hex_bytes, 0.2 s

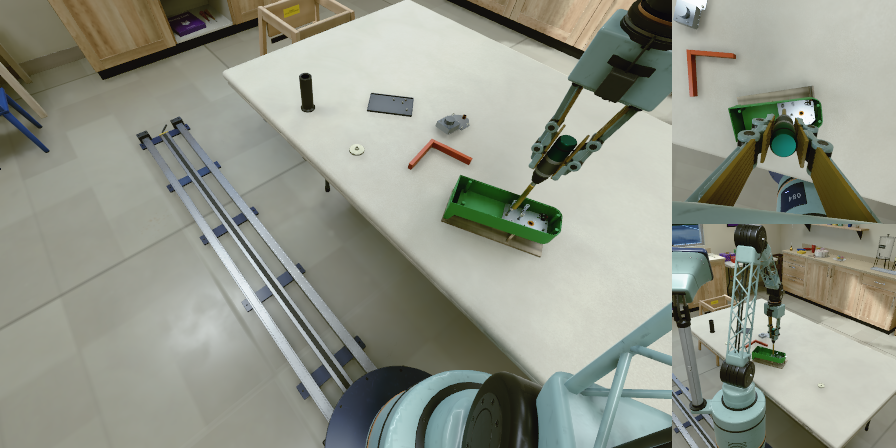R 422 445 440, -1 100 1, 74 1 -67, 33. Base. Head 2 57. Camera 664, 0 84 55, 100 0 0

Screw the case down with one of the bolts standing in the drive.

8057F8813800800800FF9800800800800800
